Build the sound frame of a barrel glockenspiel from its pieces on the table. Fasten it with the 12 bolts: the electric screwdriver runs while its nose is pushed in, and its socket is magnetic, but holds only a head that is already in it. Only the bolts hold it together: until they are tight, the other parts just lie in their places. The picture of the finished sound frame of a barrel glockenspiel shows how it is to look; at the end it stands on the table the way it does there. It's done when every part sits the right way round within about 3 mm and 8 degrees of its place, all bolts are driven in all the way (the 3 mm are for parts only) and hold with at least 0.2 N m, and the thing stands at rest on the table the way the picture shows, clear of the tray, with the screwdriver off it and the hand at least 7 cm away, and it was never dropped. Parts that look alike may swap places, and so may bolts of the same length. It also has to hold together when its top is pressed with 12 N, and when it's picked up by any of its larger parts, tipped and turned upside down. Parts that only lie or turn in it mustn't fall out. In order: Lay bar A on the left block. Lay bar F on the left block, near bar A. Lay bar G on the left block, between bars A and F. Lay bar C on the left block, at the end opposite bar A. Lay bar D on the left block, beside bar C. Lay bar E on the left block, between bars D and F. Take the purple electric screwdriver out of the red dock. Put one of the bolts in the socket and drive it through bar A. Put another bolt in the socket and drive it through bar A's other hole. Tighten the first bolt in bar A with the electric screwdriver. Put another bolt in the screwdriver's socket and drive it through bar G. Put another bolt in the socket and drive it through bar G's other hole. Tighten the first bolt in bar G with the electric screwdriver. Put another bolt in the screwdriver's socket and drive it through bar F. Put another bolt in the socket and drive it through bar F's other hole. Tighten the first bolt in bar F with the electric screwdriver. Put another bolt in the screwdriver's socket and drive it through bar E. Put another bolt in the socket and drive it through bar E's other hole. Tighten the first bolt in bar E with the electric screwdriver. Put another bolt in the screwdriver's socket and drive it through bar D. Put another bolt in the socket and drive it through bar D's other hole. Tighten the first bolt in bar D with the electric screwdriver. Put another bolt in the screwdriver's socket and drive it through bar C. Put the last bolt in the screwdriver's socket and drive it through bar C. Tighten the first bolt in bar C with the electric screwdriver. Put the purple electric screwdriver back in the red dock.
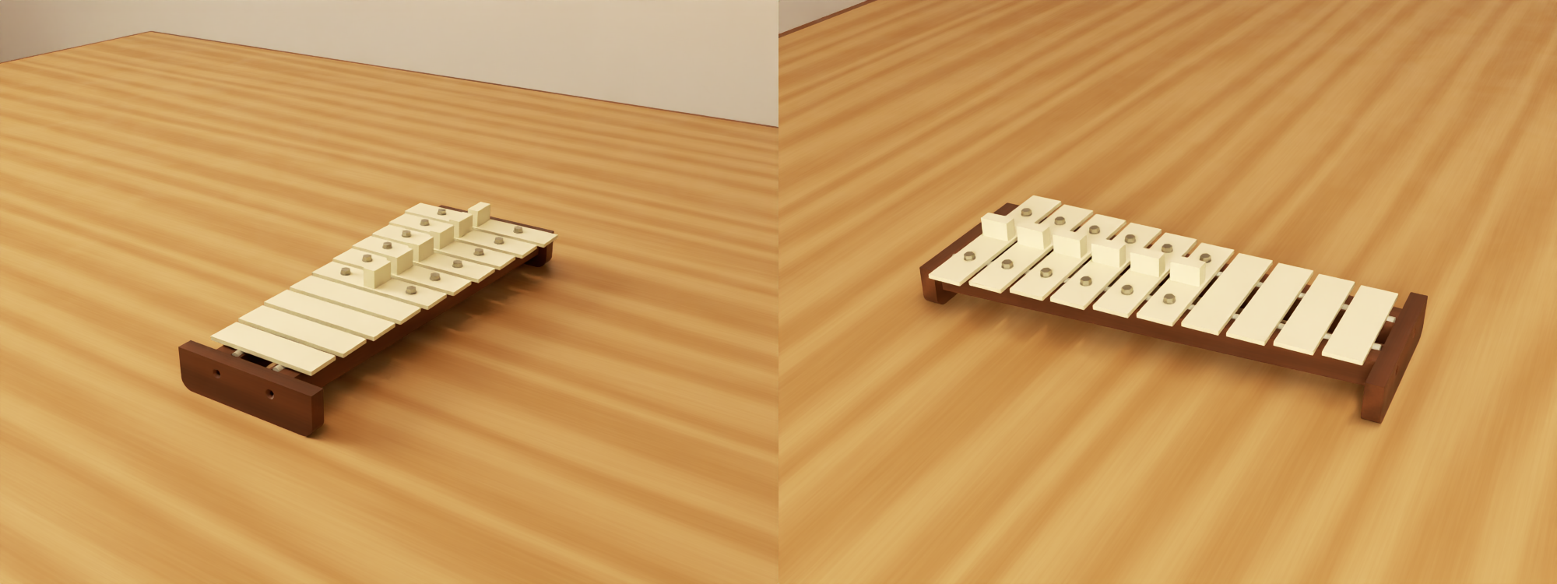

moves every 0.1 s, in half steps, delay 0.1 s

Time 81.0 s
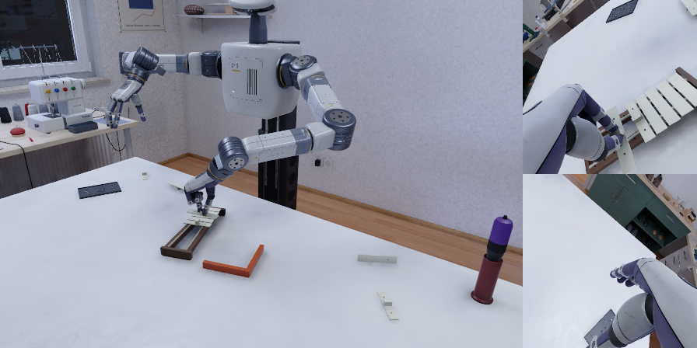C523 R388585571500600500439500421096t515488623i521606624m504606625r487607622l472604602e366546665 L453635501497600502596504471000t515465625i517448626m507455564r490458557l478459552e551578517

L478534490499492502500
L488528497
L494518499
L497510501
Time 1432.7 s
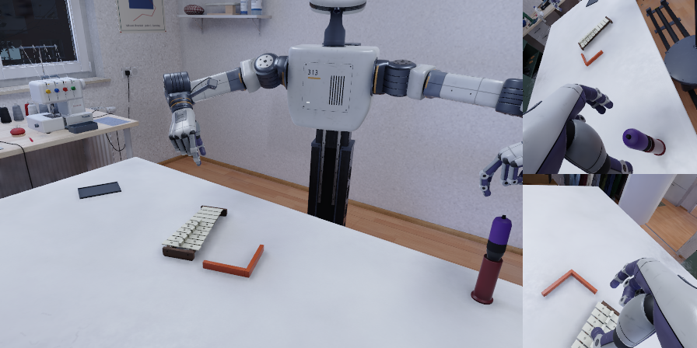C523 R458592501531595499497500400046t515505623i515587623m506544574r490540566l478539559e426569603 L634587434506600501593495463080t515501624i523406626m507406626r490460566l478460559e671550498

hold
hold
hold
hold
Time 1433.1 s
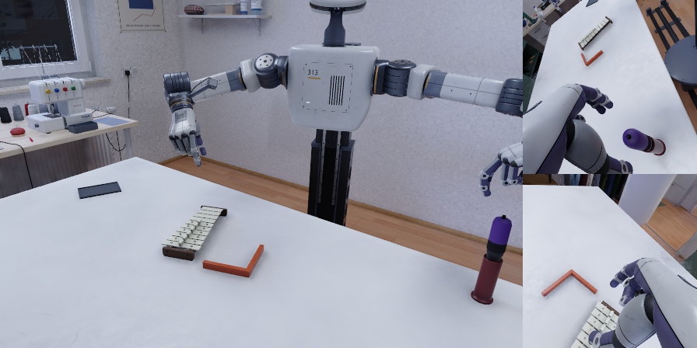C523 R458592501531595499497500400047t515504623i515589624m506544574r490540566l478539559e426569603 L634587434506600501593495463080t515501624i523406626m507406626r490460566l478460559e671550498

hold
hold
hold
hold
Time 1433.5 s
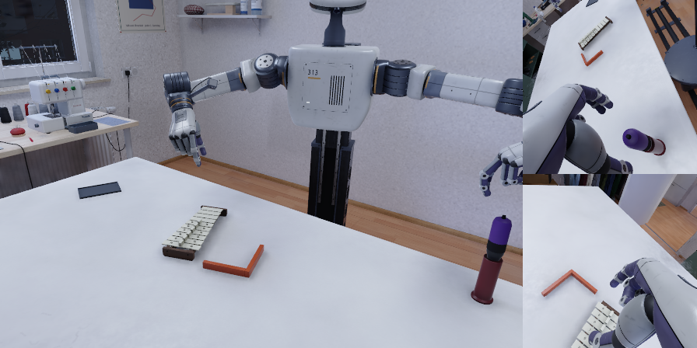C523 R458592501531595499497500400047t515504623i515589624m506544574r490540566l478539559e426569603 L634587434506600501593495463080t515501624i523406626m507406626r490460566l478460559e671550498

hold
hold
hold
hold
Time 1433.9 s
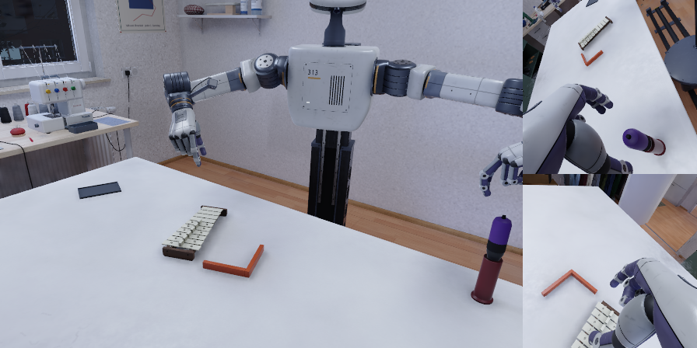C523 R458592501531595499497500400047t515504623i515589624m506544574r490540566l478539559e426569603 L634587434506600501593495463080t515501624i523406626m507406626r490460566l478460559e671550498

done
